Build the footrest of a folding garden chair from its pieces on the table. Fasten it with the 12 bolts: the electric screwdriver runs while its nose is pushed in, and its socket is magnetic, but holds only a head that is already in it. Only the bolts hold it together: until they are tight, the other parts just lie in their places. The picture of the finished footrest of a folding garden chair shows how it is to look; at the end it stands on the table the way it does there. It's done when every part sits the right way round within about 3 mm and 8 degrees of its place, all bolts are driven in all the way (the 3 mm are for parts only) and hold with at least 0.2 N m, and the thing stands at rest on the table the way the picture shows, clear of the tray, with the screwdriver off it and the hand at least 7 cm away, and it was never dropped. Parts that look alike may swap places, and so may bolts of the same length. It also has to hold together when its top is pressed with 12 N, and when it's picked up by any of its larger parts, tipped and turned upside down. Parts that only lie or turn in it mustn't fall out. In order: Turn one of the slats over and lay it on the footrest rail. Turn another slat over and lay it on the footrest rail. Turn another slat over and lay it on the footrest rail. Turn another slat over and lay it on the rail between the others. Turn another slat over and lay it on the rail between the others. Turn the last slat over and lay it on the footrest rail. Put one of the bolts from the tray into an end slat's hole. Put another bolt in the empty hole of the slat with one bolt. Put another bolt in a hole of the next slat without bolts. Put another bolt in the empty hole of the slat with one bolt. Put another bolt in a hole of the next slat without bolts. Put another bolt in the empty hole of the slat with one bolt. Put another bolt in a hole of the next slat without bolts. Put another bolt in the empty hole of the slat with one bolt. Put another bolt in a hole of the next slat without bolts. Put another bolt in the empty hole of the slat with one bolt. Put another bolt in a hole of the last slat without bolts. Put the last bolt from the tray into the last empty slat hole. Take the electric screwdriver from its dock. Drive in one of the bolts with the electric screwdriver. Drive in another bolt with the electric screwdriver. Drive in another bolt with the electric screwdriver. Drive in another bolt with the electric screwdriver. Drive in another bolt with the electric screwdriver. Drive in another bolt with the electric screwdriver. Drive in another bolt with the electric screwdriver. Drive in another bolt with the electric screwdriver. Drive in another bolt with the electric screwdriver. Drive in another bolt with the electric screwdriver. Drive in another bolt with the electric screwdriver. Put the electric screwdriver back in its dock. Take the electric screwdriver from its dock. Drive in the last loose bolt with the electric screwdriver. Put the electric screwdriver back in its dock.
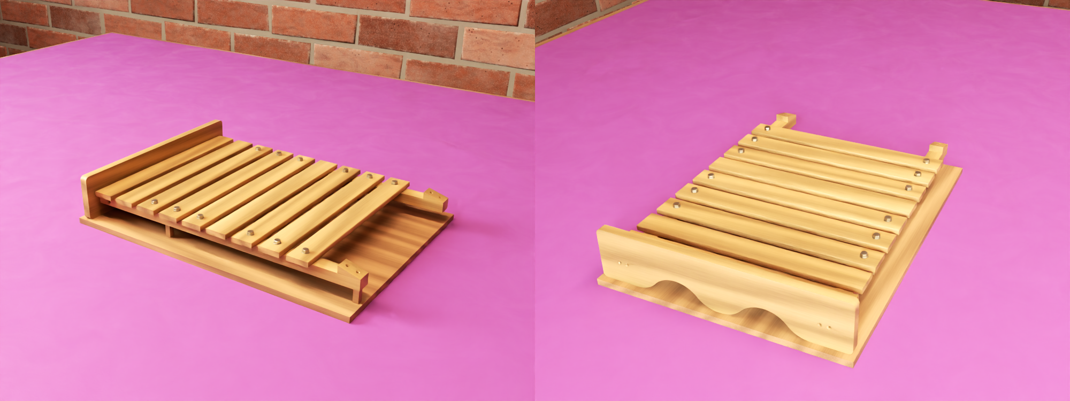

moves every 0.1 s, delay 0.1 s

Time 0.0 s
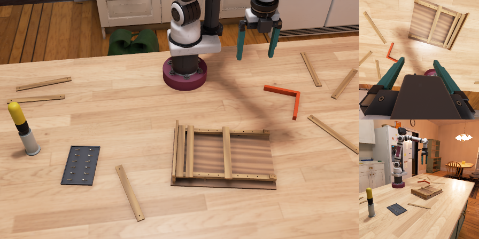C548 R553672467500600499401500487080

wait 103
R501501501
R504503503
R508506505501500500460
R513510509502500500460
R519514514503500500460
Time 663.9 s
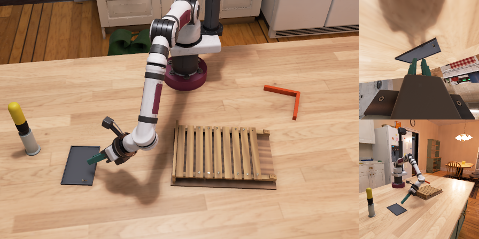C548 R431738426432570522445470422012

R498499498491516499500
R498499498491515499500
R499499498491515500500
R499499498491516500500
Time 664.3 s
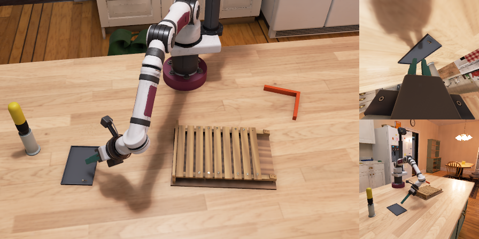C548 R431737425438574528428462442012

R498499498490516500500
R498499498491516500500
R499499497491516500500
R499499497491515500500
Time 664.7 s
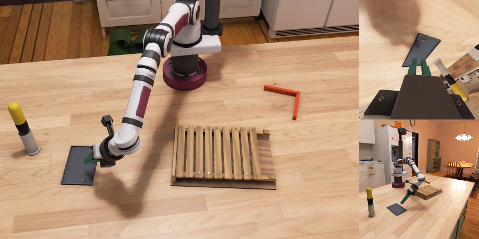C548 R430737425446578532417455468012

R499499498491515500500
R499498497490516500500
R499498496490516500500
R498499497491515499500
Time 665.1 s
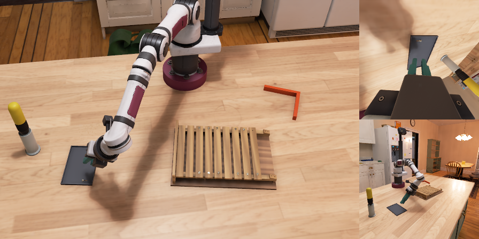C548 R430736423453582532412452495012

R498499497491515499500
R499498497491516500500
R499498497491516500500
R498498497491516500500
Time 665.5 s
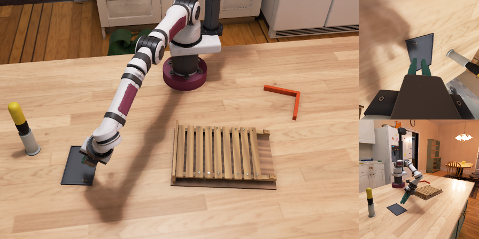C548 R429735422461587531414454523012

R498498496491516500500
R499498496491516500500
R499499496490515499500
R498498496490515499500
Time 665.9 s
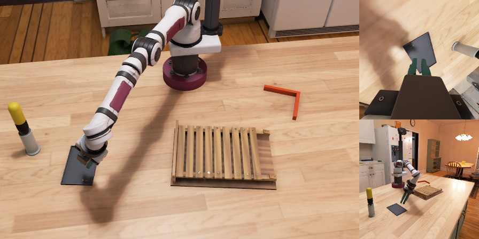C548 R429734421468591527423459549012

R499498496491516500500
R499499495491516500500
R498499495491516500500
R498499495491515499500
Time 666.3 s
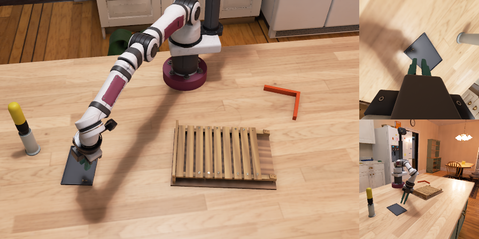C548 R428734419474594521438468571012

R498499495490515499500
R498500496490516500500
R497501496491516500500
R497501495491515500500
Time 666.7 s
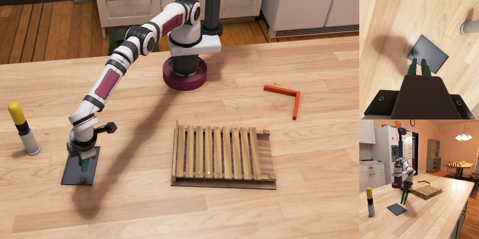C548 R427734417479597512457479588012

R498502495491515500500
R499503497492514499500
R499503498493512499500
R498504498494510500500
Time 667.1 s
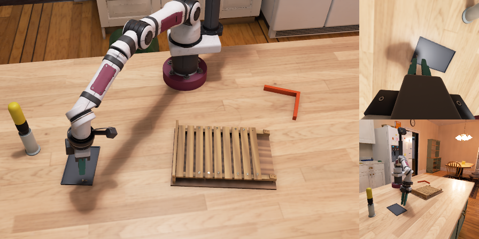C548 R427735415481598505478491597012

R499505498495508500500
R500505498496506500500
R500505499
R500504500499501500500
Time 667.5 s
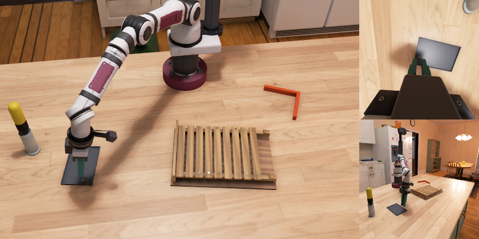C548 R426737414481598499491499600012

R500502500
hold
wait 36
R500501500
R499504500
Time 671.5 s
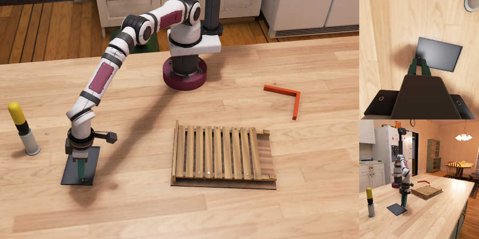C548 R426738414481598499492500600012

R497508500
R496513499500499500500
R496516499
R497514500
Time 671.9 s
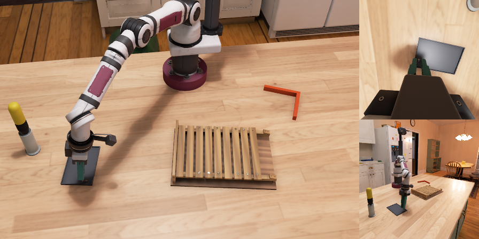C548 R425742414481598499491500600012

R499510500
R499507499
R500505500500500500497
hold
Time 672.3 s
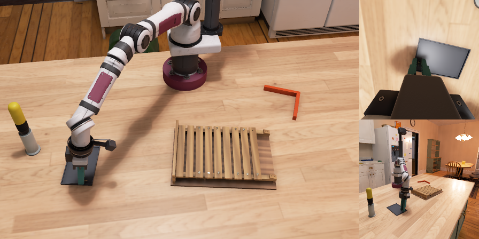C548 R424746414481598499491500600012

R500502501500500500497
hold
hold
R500504501500500500497
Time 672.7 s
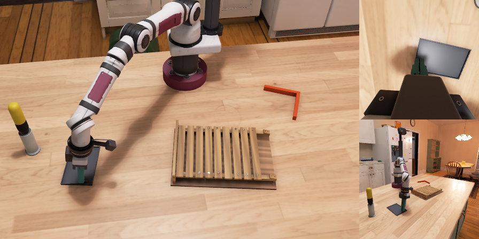C548 R424746414481598498491500600001

R500500500
hold
hold
hold
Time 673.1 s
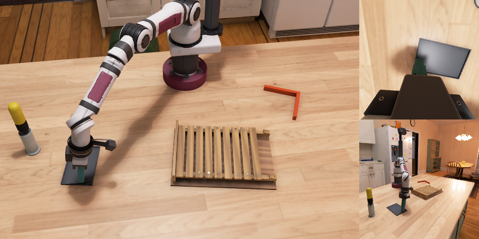C548 R424746414481598498491500600000

hold
hold
hold
hold
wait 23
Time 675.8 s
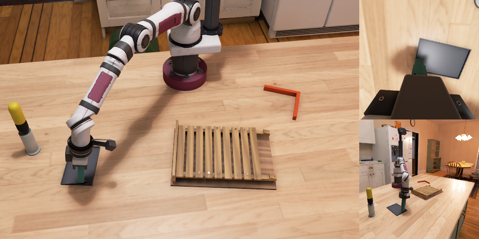C548 R424746414481598498491500600000

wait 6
R500498500
R500494500
R500491500501498501500
R500490501503494501500
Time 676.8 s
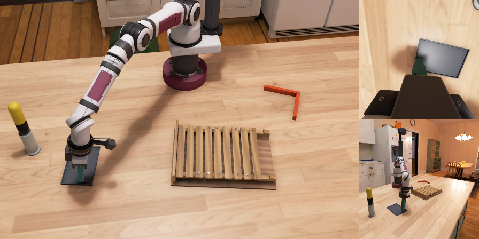C548 R424744414481598498491500600000

R500492501505490502514
R500493502506488503512
R501494502507486503500
R501495502508484504500
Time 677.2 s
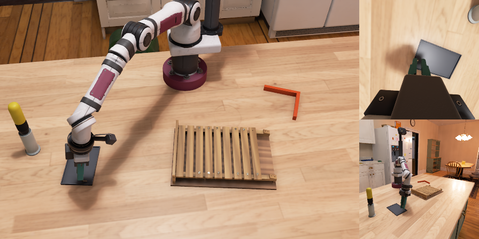C548 R424741414478597502475492597014

R501496503508484504500
R502496504508484503500
R503496504509483503500
R503497504509484503500
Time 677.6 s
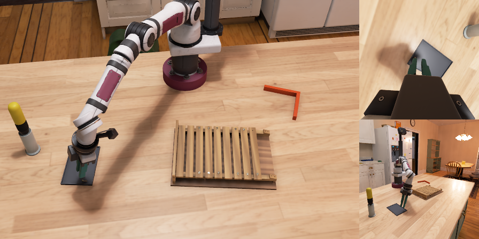C548 R425739416472596508453479586012

R503498505509484503500
R503499505509484503500
R503498504508484503500
R502499504509484502500
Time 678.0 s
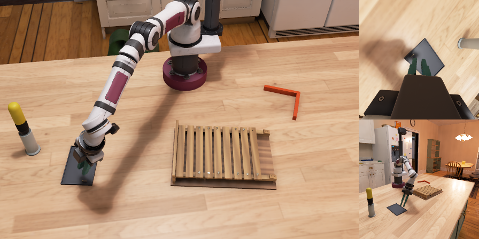C548 R426738418465593512435466568012

R502500504509484502500
R503500504509484502500
R503499505509484502500
R503498505509484502500
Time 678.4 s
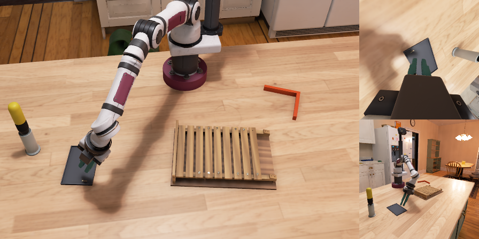C548 R427737419459590515422457545012

R504499504510484502500
R504499504510485502500
R503500504510485502500
R503499504510484501500
